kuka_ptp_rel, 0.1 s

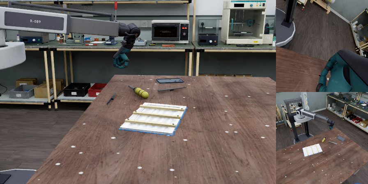R joints -33 83 239 22 -95 -122, 582 415 840, 20 -6 -98, -88 43 -21, 0, tips 18 43 102, 20 54 102, 7 32 72, -8 29 65, -17 31 58. Torso joints 645. Base. Camera 816 -1271 1165, -8 96 -26, 100 8 0

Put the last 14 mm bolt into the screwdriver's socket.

PTP_REL {A1 0.33, A2 -0.12, A3 -4.7, A4 -0.25, A5 1.47, A6 3.39}
